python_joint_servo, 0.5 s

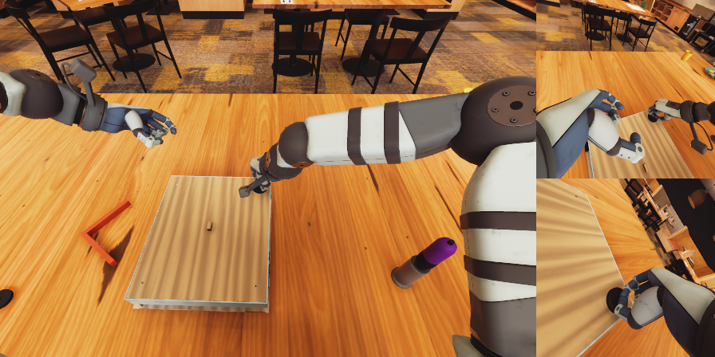R joints 123 10 59 104 45 9 -20, 513 21 83, 0 0 -100, 91 41 0, 0, tips 15 34 89, 17 43 91, 5 38 53, -8 36 46. L joints 136 62 60 98 44 -41 -7, 494 196 255, -30 -80 -52, -92 10 38, 31, tips 13 -9 91, 13 -69 91, 5 -37 62, -8 -34 55. Torso joints 596. Base. Head 0 50. Camera 131 2 565, 64 0 -77, 0 -100 0
right.servo_j([2.143, 0.178, 1.026, 1.809, 0.789, 0.156, -0.352])
right.gripper.move(0.000)
right.move_thumb(0.015, 0.034, 0.089)
right.move_index(0.017, 0.043, 0.091)
right.move_middle(0.005, 0.038, 0.053)
right.move_ring(-0.008, 0.036, 0.046)
left.servo_j([2.366, 1.076, 1.040, 1.714, 0.766, -0.716, -0.124])
left.gripper.move(0.031)
left.move_thumb(0.013, -0.009, 0.091)
left.move_index(0.013, -0.069, 0.091)
left.move_middle(0.005, -0.037, 0.062)
left.move_ring(-0.008, -0.034, 0.055)
torso.move(0.596)
base.move(0.000, 0.000, 0.000)
head.move(-0.001, 0.872)

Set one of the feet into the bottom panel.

right.servo_j([2.150, 0.180, 1.030, 1.809, 0.792, 0.149, -0.351])
right.move_thumb(0.015, 0.037, 0.088)
right.move_index(0.017, 0.041, 0.089)
left.servo_j([2.486, 1.021, 0.967, 1.709, 0.876, -0.683, -0.318])
left.move_thumb(0.012, -0.009, 0.091)
left.move_index(0.012, -0.069, 0.091)
